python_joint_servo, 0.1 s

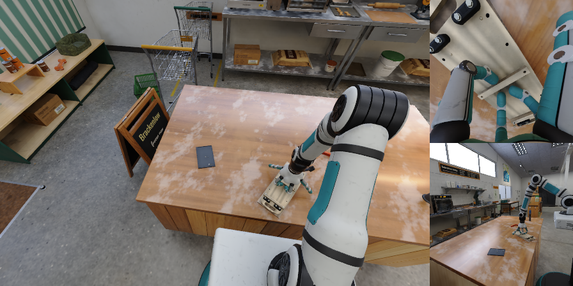R joints 12 46 116 0 18 -158, 496 -92 20, 0 0 -100, -83 55 -1, 28, tips 0 -22 133, 113 -36 129, 13 18 133, -13 18 133, -112 -36 130. Torso joints 720. Base. Camera 17 197 900, 61 9 -78, 15 -99 0
arm.servo_j([0.208, 0.800, 2.025, -0.005, 0.312, -2.763])
arm.gripper.move(0.028)
arm.move_thumb(0.000, -0.022, 0.133)
arm.move_index(0.113, -0.036, 0.129)
arm.move_middle(0.013, 0.018, 0.133)
arm.move_ring(-0.013, 0.018, 0.133)
arm.move_little(-0.112, -0.036, 0.130)
torso.move(0.720)
base.move(0.000, 0.000, 0.000)

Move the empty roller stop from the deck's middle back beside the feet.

arm.servo_j([0.210, 0.810, 2.021, -0.002, 0.306, -2.767])
arm.move_middle(0.013, 0.017, 0.133)
arm.move_ring(-0.013, 0.017, 0.133)
arm.move_little(-0.113, -0.036, 0.129)
